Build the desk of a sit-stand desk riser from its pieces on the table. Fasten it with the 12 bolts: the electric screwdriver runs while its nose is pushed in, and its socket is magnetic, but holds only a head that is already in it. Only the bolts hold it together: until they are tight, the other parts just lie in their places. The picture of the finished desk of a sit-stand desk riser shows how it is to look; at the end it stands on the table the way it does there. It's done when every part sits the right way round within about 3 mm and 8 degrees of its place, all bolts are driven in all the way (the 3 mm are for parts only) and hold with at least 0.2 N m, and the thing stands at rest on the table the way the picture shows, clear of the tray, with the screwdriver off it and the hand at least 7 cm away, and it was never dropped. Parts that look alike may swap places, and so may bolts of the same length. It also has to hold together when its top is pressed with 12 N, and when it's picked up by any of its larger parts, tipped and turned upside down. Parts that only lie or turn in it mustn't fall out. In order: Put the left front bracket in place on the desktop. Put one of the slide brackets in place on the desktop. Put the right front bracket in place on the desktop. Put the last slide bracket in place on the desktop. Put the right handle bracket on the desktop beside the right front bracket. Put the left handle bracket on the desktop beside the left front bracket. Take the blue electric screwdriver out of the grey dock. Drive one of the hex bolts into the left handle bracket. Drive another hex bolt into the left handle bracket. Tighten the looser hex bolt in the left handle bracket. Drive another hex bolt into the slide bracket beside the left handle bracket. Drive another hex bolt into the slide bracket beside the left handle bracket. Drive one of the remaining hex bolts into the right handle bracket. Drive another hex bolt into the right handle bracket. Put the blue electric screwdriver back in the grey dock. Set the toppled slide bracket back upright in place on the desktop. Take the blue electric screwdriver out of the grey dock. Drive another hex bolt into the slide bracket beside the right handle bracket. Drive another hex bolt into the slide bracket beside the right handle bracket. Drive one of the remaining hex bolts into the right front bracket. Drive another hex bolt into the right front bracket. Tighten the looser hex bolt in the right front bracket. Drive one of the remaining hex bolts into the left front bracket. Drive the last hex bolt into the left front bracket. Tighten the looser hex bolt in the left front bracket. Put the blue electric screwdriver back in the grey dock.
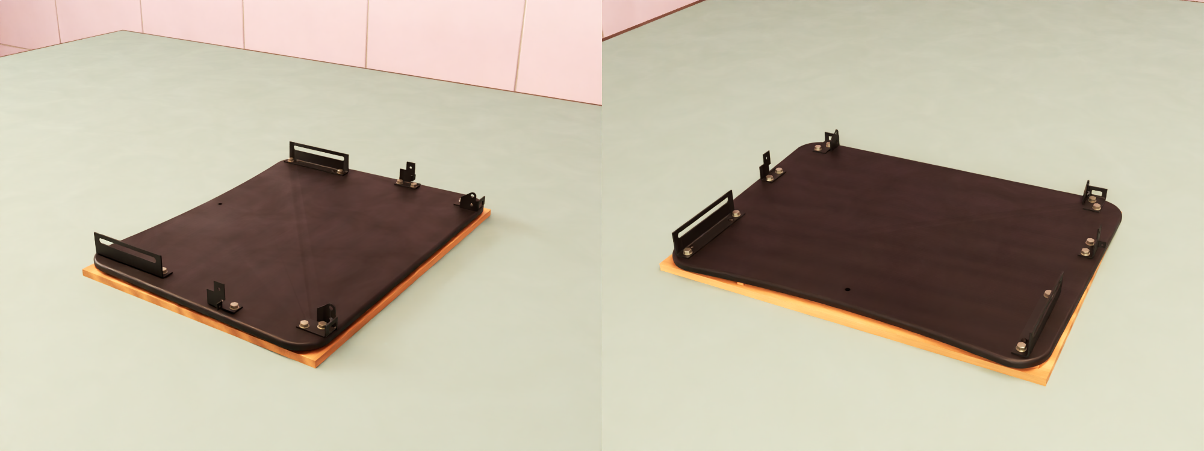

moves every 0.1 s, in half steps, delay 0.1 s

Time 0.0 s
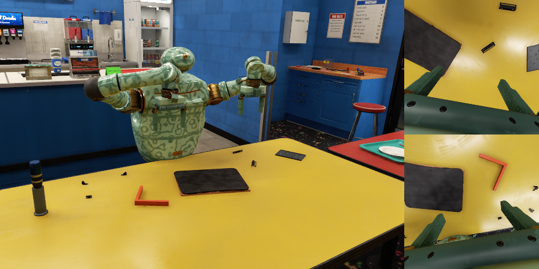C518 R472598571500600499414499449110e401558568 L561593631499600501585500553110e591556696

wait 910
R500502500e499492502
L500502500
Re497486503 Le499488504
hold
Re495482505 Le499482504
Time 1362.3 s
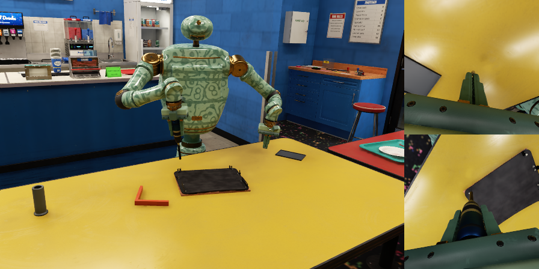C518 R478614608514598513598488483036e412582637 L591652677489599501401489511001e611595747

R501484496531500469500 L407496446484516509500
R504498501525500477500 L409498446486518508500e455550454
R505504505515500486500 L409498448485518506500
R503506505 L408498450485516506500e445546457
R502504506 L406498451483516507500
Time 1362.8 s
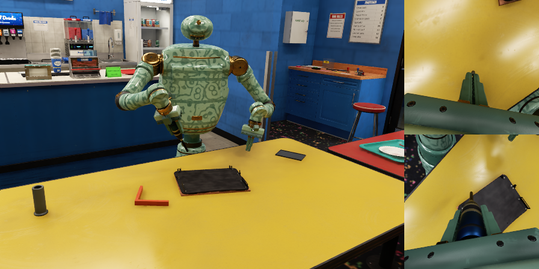C518 R478612607537585537593470477036e412584638 L566651662482598490405485529001e600608734

R501500502500500500500 L406496451483516505500
R500498500 L408494450483516505500e438534455
L407494448485516504500
L405496449485516504500
L408496450483516505500e437518459
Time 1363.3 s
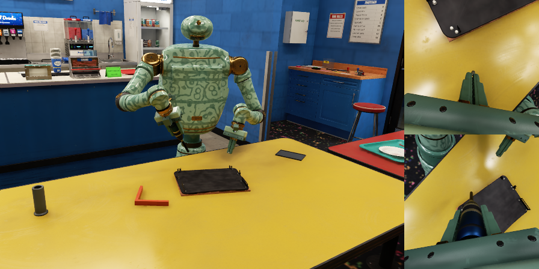C518 R479613608537585538592470477036e412585639 L540650648475595480412486545001e584618721

L408494450482516503500
L406492451482516503500
L407492448482516503500e443504457
L409492448482514503500
L412490449482514503500
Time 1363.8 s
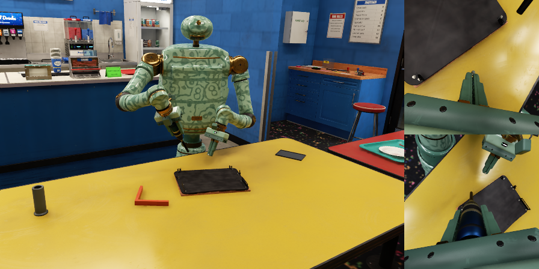C518 R479612608537585538592470477036e412585639 L514649633469590470420493560001e568621708

L417490454482514501500e452492461
L437492467486510502500
L459494480490506501500
L481498491
L495498497
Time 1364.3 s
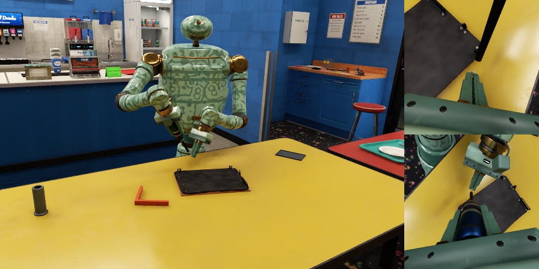C518 R478613608537585538592470477036e412585639 L495647622465585462427501569001e557619698

hold
hold
hold
L501500502
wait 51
R499502502498494494500
R499510504491480484500
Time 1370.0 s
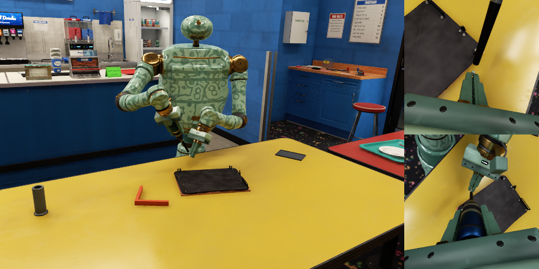C518 R479612608537585538592470477036e412585639 L494647622465585461427501569001e556619698

R500518506486466477500
R498522507485462475500
R498518507488468478500
R499508504493484488500 L501498502
hold
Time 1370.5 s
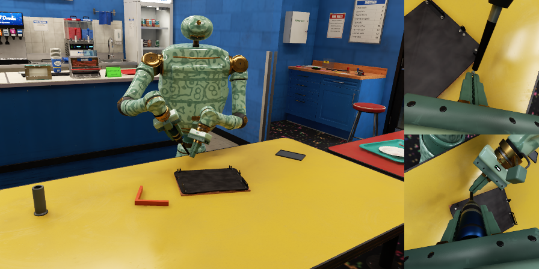C518 R478618609543581540587451506036e413592643 L494647622465585461427501569001e556619698

hold
R501498502500500500500
hold
hold
hold
R500496500
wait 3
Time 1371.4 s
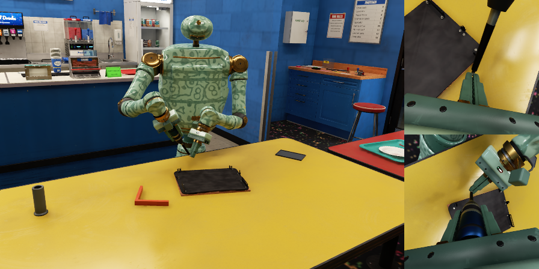C518 R478618609543581539586450508036e414593643 L494646622465585461427501569001e556619698

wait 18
R501498502
R503502503
R503504505
R503504505502502501500
R503502503505506503500
R503502503503506503500 L500498500
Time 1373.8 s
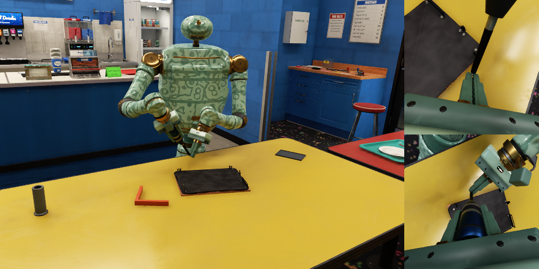C518 R478619610543581540587451506036e414593644 L494647622465585461427501569001e556619698

R503502503500500500500
R501500504497492497500
R501500504494486493500
R501500504497494497500
R501502504507512504500
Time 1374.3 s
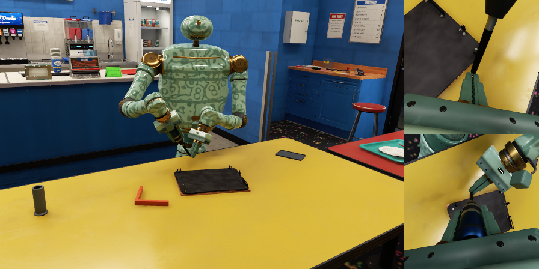C518 R479619610543581539585449511036e414594644 L494647622465585462427501569001e556619698

R501500502516528512500
R501500502520536520500
R501498502517534518500
R501498502513524511500
R501498502508514506500
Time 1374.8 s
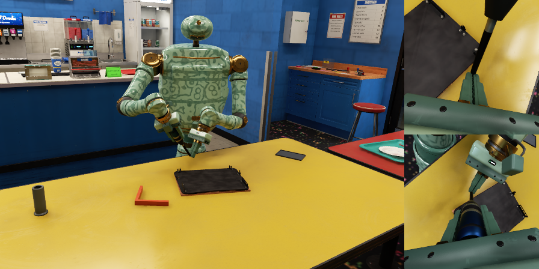C518 R479619610543582539590461482036e412592643 L494647622465585461427501569001e556619698

hold
hold
hold
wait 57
L498500501499500502514
L498500501499500502510
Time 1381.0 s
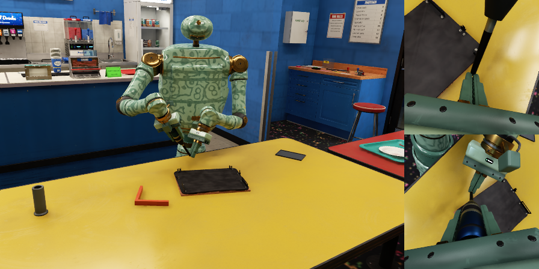C518 R479619610542582539590464477036e412591643 L494647622465585461427501569001e556619698

L501500502500500500500
hold
hold
hold
R498494501
R495490497
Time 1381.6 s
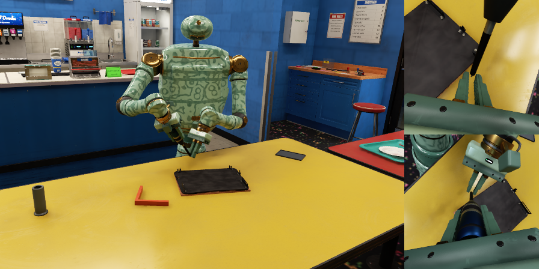C518 R479619610543581539590464477036e412591643 L494647622464585461427501569011e556619698

R492484494499500502500
R489478490497500505500
R490476492492500508500e496488493 L502498501
R494484500482502517500 L505492503
R501496510472502528500 L511488503500498500500
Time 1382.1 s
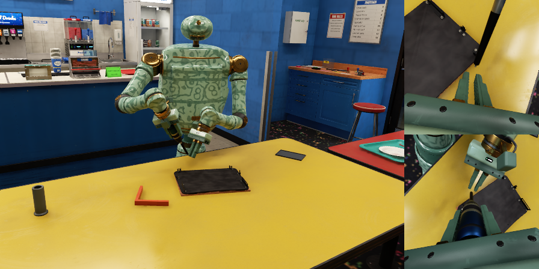C518 R477615608538586535592468479036e411588641 L494646622464585461427501569011e557619698

R509508516468500534500 L524490498502492499500
R513514519468500534500 L540500487506482498500
R513520519470500533500 L557516472507472496500e500500500
R511520518473500530500 L566530461509462495500
R510514514480500520500 L569538457509458495500
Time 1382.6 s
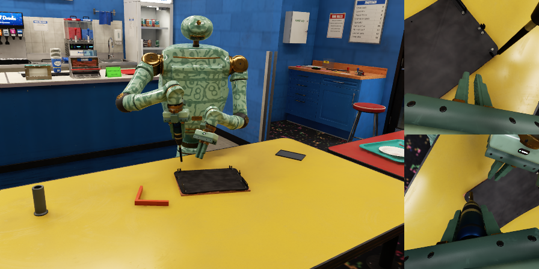C518 R479620613508599506598493484036e412586639 L505648618472587460417499556011e558619698

R506508509489500511500 L565540456507460496500
R502504506 L551542466503470497500
L535538476501480498500
L520530488501488498500
L505520497
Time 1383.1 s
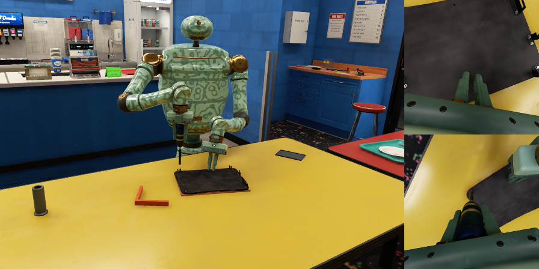C518 R480622614501600498599499484036e414586638 L519659609486590459405499530011e559618695

L500512500
R501496502498500501500
hold
L501506502
hold
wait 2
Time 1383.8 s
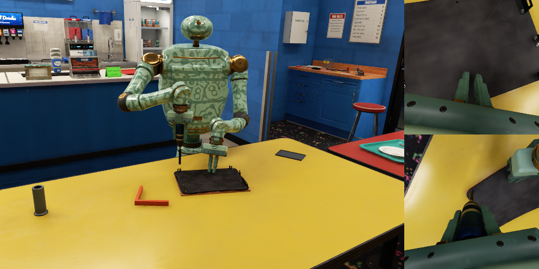C518 R480622614501600498599499484036e415586638 L519660609487590458404500529011e559618695

hold
hold
R500498500
hold
hold
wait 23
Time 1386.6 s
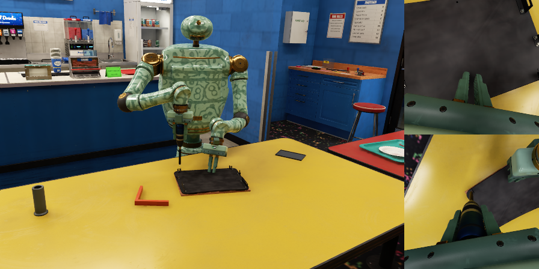C518 R480622614501600498599499484036e414586638 L519660609487590458404500529011e559618695

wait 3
R500500500
R499502498
R499504496
R498506494
R498508494
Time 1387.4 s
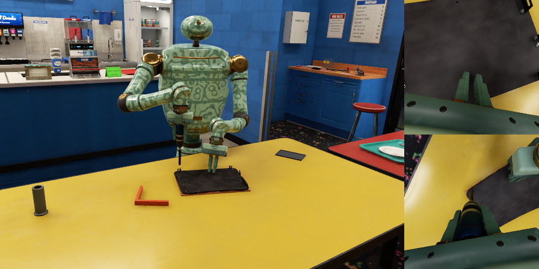C518 R480623614501600498599499484036e415587639 L519660609487590458404500529011e559618695

R499508496
R499508498
R500508500
R500508500e506512507
R502508499
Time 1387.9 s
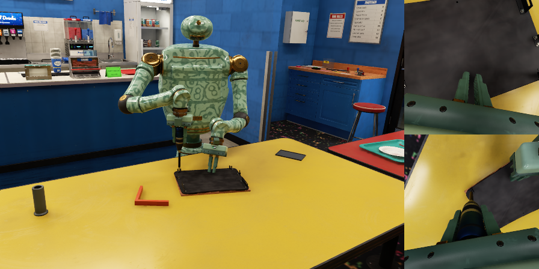C518 R480626613501600498599499485036e415589640 L519660609487590458404500529011e559618695

R502506501
R501504502
R501502502
R501502502
R502504501
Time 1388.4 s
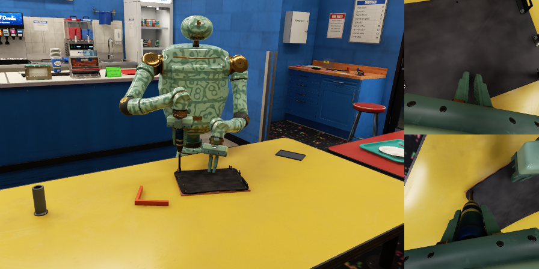C518 R480628613501600498599499484036e416591641 L519660609487590458404500529011e559618695

hold
R500502500
R498502501
R500502500
R500502500
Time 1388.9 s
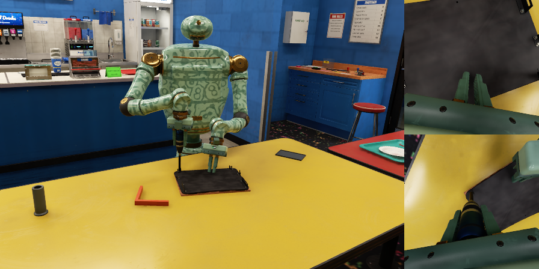C518 R480629613501600498599499484036e416592642 L519660609487590458404500529011e559618695

R500502500
R500502500
hold
R500498500 L500500500500500500500
hold
hold
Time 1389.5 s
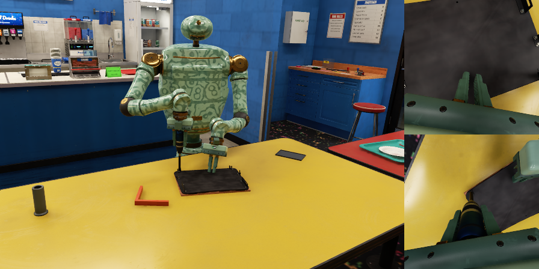C518 R480630613500600498599499484036e416592642 L519660609487590458404500529011e559618695

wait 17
L500502500
R500500500
R501500498
hold
R500502500
R500504500
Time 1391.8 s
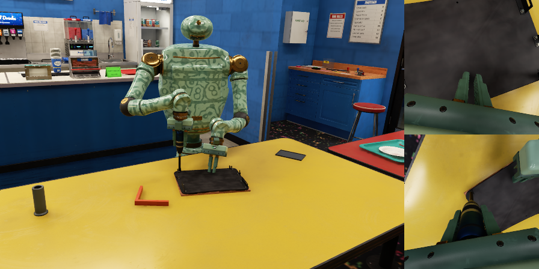C518 R480630613500600499599500485036e416592642 L519660609487590458404500529011e559618695

R500506500
R500506500
R500508500
R500508500
hold
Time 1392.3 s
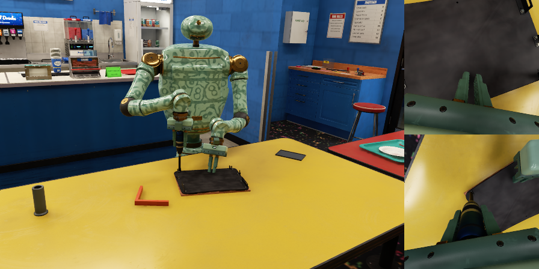C518 R480631613500600498599499484036e416593642 L519660609487590458404500529011e559618695

R500506500
hold
R500508500
hold
R500508500
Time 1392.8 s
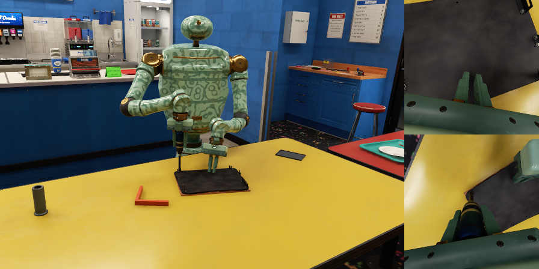C518 R480631613500600498599499484036e416593642 L519660609487590458404500529011e559618695

hold
hold
R500508500
hold
hold
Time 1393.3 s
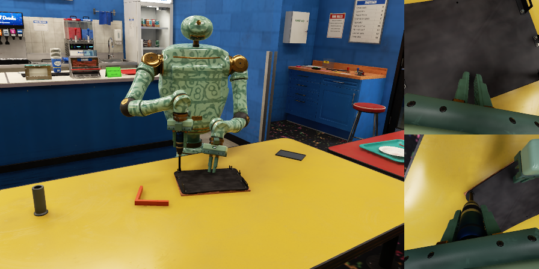C518 R480631613500600498599499484036e416593643 L519660609487590458404500529011e559618695

hold
hold
hold
hold
hold
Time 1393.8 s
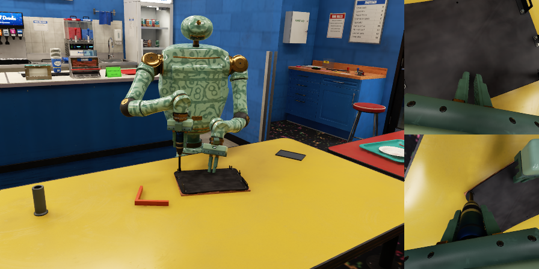C518 R480631613500600498599500484036e416593643 L519660609487590458404500529011e559618695

hold
hold
hold
hold
hold
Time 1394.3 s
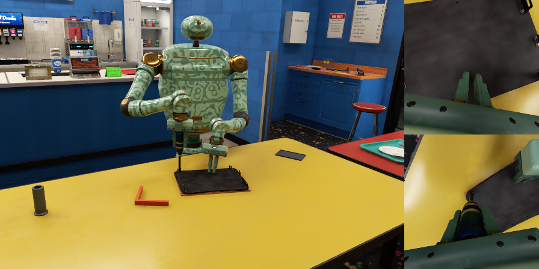C518 R480631613500600498599500484036e416593643 L519660609487590458404500529011e559618695

hold
hold
hold
hold
hold
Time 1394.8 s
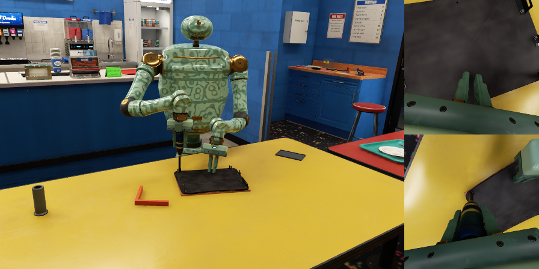C518 R480631613500600498599500484036e416593643 L519660609487590458404500529011e559618695

hold
hold
hold
hold
hold
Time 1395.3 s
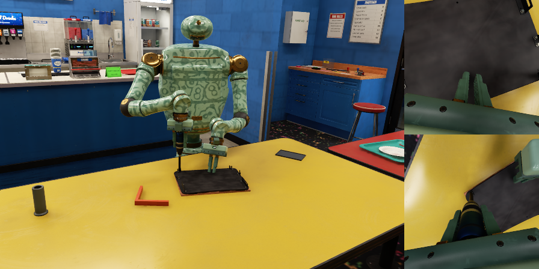C518 R480631613500600498599500485036e416593643 L519660609487590458404500529011e559618695

hold
hold
hold
hold
hold
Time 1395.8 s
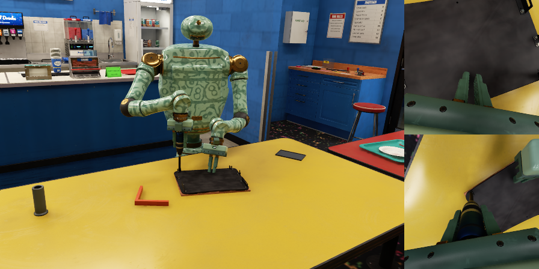C518 R480631613500600498599500484036e416593643 L519660609487590458404500529011e559618695

hold
hold
hold
hold
hold
